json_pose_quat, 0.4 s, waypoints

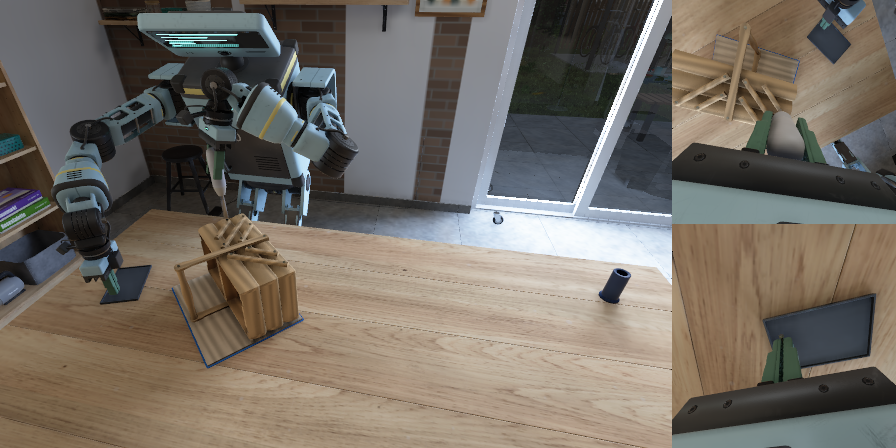R 628 -176 793, 0 0 -100, -93 -37 0, 2. L 463 92 1087, 18 -16 -97, -65 -76 0, 33. Base. Camera 1211 565 1468, -82 -18 -54, -21 98 0
{"right": {"position": [0.628, -0.176, 0.793], "rotation": [0.001, 0.827, -0.563, 0.001], "gripper": 0.002}, "left": {"position": [0.463, 0.092, 1.087], "rotation": [0.045, 0.931, -0.343, 0.115], "gripper": 0.033}, "base": [0.000, 0.000, 0.000]}

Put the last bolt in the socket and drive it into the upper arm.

{"right": {"position": [0.628, -0.176, 0.796], "gripper": 0.004}, "left": {"position": [0.463, 0.092, 1.094], "rotation": [0.042, 0.932, -0.344, 0.109], "gripper": 0.000}}
